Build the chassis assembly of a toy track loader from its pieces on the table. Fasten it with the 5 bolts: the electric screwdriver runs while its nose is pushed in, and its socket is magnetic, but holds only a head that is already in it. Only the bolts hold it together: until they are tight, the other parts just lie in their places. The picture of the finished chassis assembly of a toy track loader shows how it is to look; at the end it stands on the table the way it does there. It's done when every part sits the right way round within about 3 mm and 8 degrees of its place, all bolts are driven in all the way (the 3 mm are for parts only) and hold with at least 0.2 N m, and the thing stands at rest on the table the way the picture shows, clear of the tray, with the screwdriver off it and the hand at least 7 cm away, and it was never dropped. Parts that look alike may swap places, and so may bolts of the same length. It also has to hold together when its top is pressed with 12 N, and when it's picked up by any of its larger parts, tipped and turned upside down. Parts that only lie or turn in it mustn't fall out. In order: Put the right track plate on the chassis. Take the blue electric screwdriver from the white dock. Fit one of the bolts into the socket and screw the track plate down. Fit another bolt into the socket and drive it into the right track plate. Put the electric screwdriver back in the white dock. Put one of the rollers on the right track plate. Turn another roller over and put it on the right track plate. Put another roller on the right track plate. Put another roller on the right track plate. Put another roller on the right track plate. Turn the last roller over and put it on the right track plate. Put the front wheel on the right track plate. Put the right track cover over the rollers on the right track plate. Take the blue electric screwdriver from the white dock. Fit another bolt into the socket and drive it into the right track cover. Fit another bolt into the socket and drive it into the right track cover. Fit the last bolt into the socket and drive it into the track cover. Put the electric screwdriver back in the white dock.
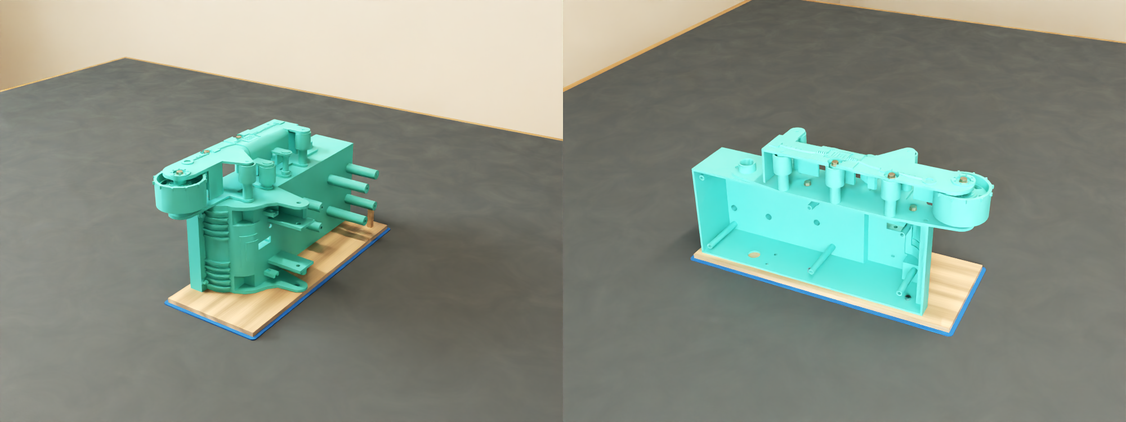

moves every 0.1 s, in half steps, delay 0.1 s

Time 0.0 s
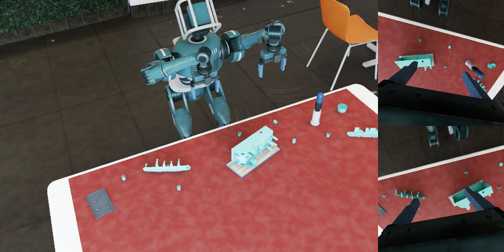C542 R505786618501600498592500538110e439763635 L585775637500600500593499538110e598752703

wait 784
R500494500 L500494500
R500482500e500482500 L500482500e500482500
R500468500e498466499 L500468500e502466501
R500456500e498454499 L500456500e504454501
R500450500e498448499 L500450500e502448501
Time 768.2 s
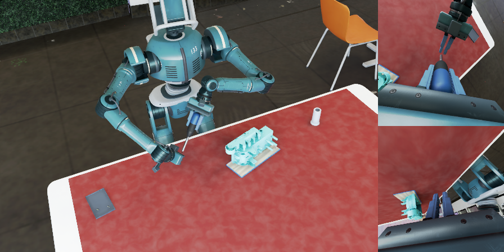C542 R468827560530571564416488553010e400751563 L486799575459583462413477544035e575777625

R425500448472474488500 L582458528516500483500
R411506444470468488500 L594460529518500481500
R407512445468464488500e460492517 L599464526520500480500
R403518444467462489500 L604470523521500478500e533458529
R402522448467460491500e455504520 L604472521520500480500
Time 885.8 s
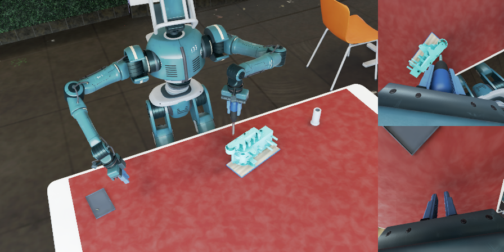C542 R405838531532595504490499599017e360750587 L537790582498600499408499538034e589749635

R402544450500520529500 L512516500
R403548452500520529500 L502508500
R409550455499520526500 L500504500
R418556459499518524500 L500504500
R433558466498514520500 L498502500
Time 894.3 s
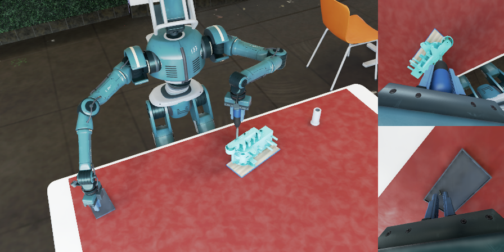C542 R373862515502600500513500599013e374763575 L539797583500600501407499538034e590752636

L502498500
L502498500
L500500500
L500502500500500498500
hold
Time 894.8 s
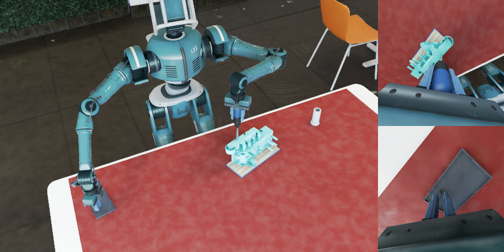C542 R373862515502600500513500599013e374763575 L539798582500600500408499538034e590753636

hold
hold
hold
hold
hold
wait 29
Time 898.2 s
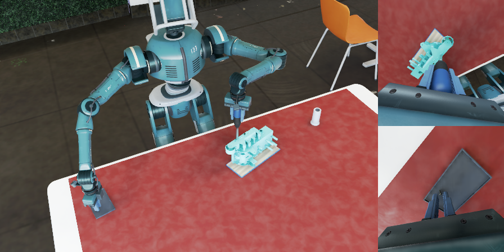C542 R373862515502600500513500599013e374763575 L539798582500600500407500538034e590753636

hold
hold
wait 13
L500502500
L500508500
L500512502
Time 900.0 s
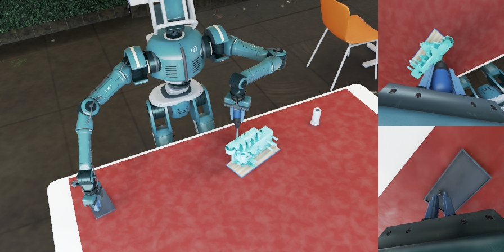C542 R373862515502600500513500599013e374763575 L539798582500600501407500538034e590753636

L502512502
L502514500
hold
hold
L502510500
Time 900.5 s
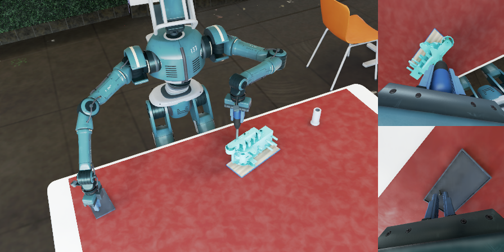C542 R373862515502600500513500599013e374763575 L539800582500600500407499538034e590753636

hold
L502510500
L502510500
hold
L502512500
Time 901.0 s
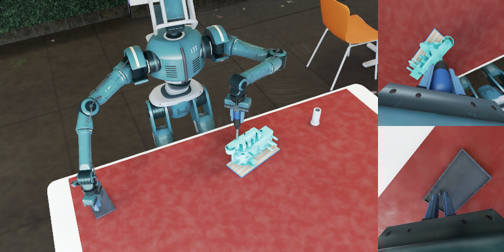C542 R373862515502600500513500599013e374763575 L539800582500600500407499538034e590754636

hold
hold
hold
hold
hold
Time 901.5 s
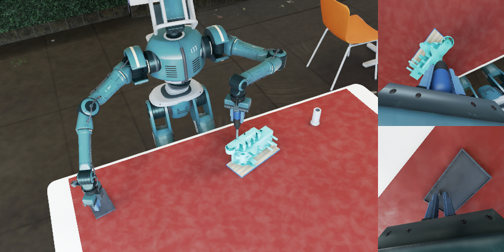C542 R373862515502600500513500599013e374763575 L539800582500600500407499538034e590754636

L502512500
hold
hold
hold
hold
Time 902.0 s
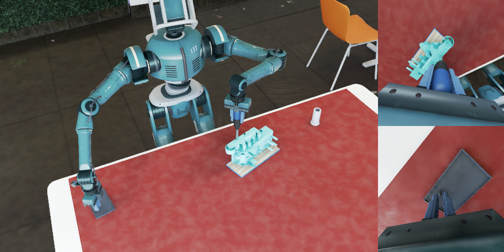C542 R373861515502600500513500599013e374763575 L539800582499600500407499538034e590754636

hold
hold
hold
hold
L502512500
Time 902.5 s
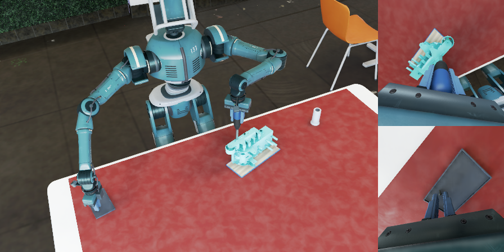C542 R373862515502600500513500599013e374763575 L539800582500600500407499538034e590754636

hold
L502510500
hold
L502512500
hold
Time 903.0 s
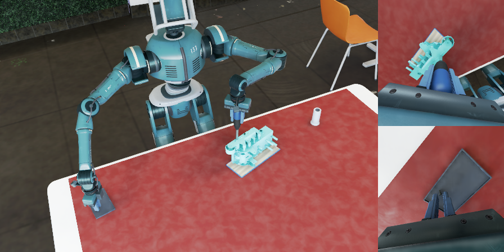C542 R373861515502600500513500599013e374763575 L539801582500600500407500537034e590754636

hold
hold
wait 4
Le493556496
hold
hold
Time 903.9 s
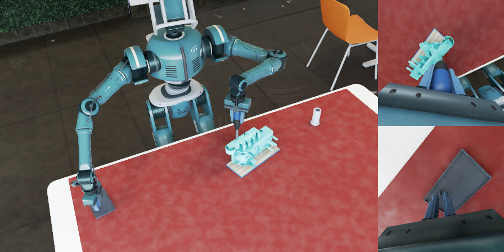C542 R373861515502600500513500599013e374763575 L539801582500600500408500538034e589758636

hold
hold
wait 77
R500504498 L502510500
R502510498 L502506500e504492503
R502512498 L502496500e504478503
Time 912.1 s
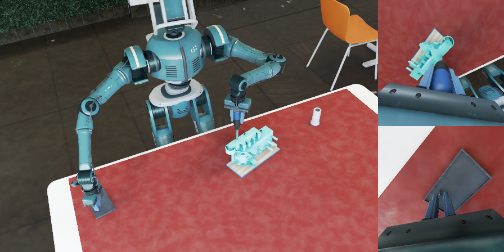C542 R373862515502600500513500599013e374763575 L539801582500600500407500538034e589761636

R500512498e500514502 L502484500
R500510498 L500468502e500472498
R498510502e497512504 L500446502e500448498
R500502500 L500438502
R497508504 L502460502e500470500
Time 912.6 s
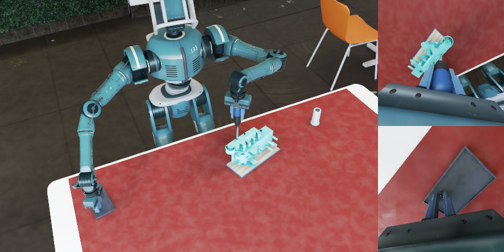C542 R373864515502600500512500599013e376765575 L539794582500600500407500538034e589753636

L500474498
R500504500 L500490500
hold
R500504502500500500487
hold
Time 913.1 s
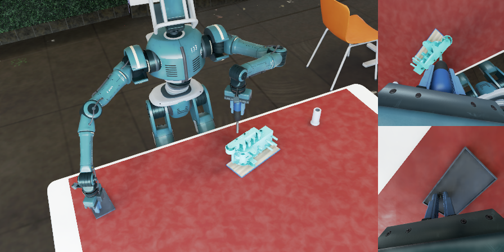C542 R373865515502600500513500599013e376766575 L539788583500600501407500538034e589749636

hold
hold
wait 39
R500502502
R502500509
R504498513
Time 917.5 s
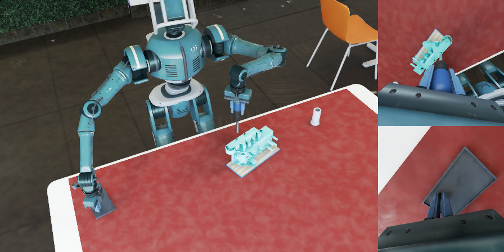C542 R373865515502600500513500599006e376766575 L539788583500600501407500538034e589749636

R506500513
R504500509500502500514
R502500502500500500507
hold
hold
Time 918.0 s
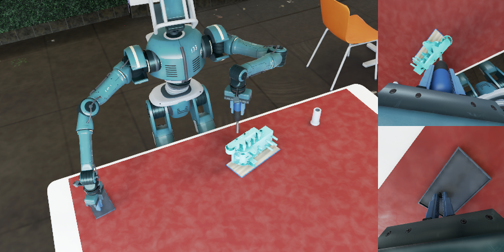C542 R374865518502600500513500599013e374764576 L539788583500600501407500538034e589749636

hold
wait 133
R500496502
R498492502500500500496
R491488502
R485488503
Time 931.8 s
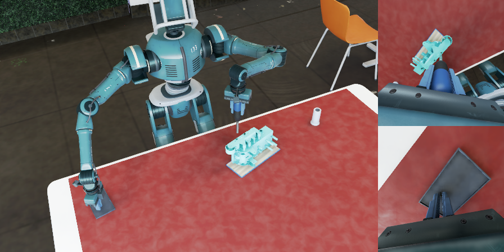C542 R374864517502600500513500599008e373763577 L539788583500600501407500538034e589749636

R481492502
R485494501
R491498502
hold
hold
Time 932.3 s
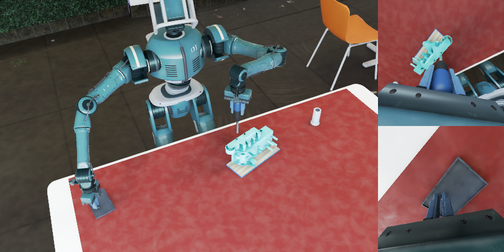C542 R370862518502600500513500599008e371762578 L539788583500600501407500538034e589749636

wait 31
R500502500
R500506500
R500508500
R502510500
R502508500
R500506500
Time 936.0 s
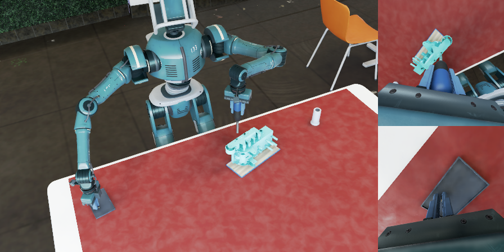C542 R370864518502600500513500599008e372763577 L539788583500600501407500538034e589749636

R498506500
R498506502
R500504502
hold
R500502502500502498492
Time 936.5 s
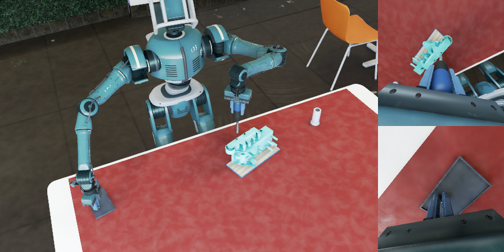C542 R370865518502600500513500599008e372764577 L539788583500600501407500538034e589749636

hold
R500502502500500500500
hold
hold
hold
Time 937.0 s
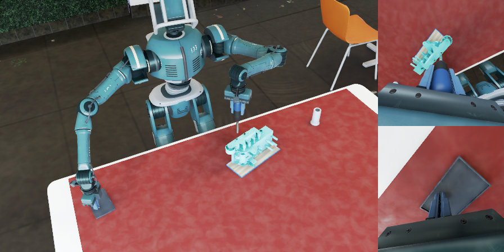C542 R370865518503600500513500599002e372764577 L539788583500600501407500538034e589749636

hold
hold
hold
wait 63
L498498500
R500498500 L489502494499502506500
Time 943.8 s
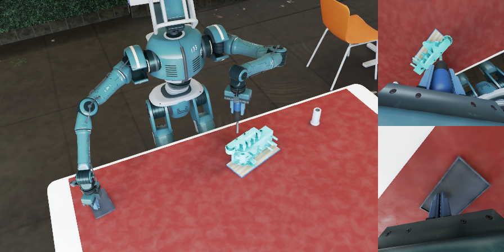C542 R370865518503600500513500599002e372764577 L539788583500600501407500538034e589749635

R502490500 L474506489496504511500
R513476505500498498500 L449514480489510522500
R527462509501494496500 L426520471483516533500
R549454518502490490500 L410524462480520541500
R568450526505488487500 L399526453475522546500
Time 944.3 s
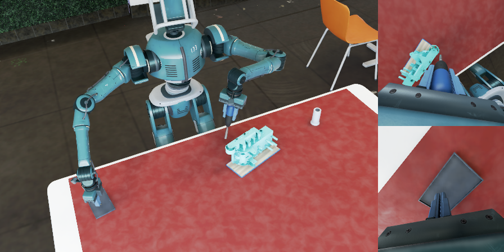C542 R374859520505600500510499599002e369760579 L526792578481598493413486547034e588753634

R585454533505486485500 L394530450472520548500
R595460535505484485500 L394530450470520547500
R601468536505482485500 L393532454468520547500
R603474537504482482500 L400534458469516543500
R605478537504482482500 L415534465475512534500
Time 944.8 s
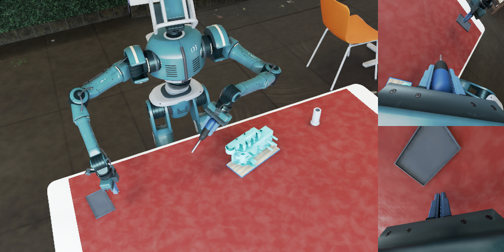C542 R398848529517598505495495600002e364754583 L498800565441578478433469568034e583770631

R605480537504484482500 L432528472481508523500
R605480537502484482500 L457520481489504514500
R607480537502482482500 L476514489
R607478537502482482500 L491504496498500502500
R603478537502484482500
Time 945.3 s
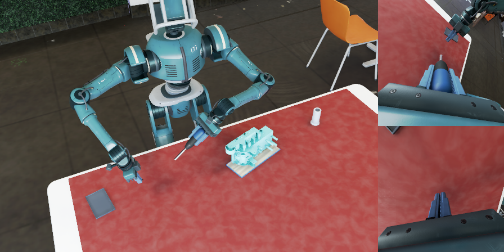C542 R426843538531594511479496598002e366754581 L485807559429565473442467575034e576782629

R603474537500484482500e522494482
R599470536500484482500 L500498500e505496497
R588468532499488484500e522494482
R572472527500490488500
R552474516500494492500
